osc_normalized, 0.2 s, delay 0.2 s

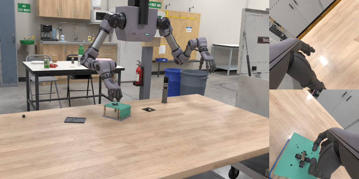R 433 -375 104, 1 0 -100, 95 31 1, 8, tips 15 30 108, 22 63 110, 5 43 74, -11 40 66, -27 37 59. L 447 341 271, 0 0 -100, -98 17 0, 96, tips 15 12 123, 26 -105 124, 5 -106 125, -16 -106 122, -40 -102 103. Base. Camera 1881 -1093 560, -84 50 -23, 50 87 6

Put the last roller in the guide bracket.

[0.000, 0.000, 0.000, 0.000, 0.000, 0.000, 0.83, 0.000, 0.000, 0.000, 0.000, 0.000, 0.000, 0.000, 0.000, 0.000, 0.000, 0.000, 0.000, 0.000, 0.000, 0.000, 0.000, 0.000, 0.000, 0.000, 0.000, 0.000, -1.00, 0.000, 0.000, 0.000, 0.000, 0.000, 0.000, 0.000, 0.000, 0.000, 0.000, 0.000, 0.000, 0.000, 0.000, 0.000, 0.000, 0.000, 0.000]
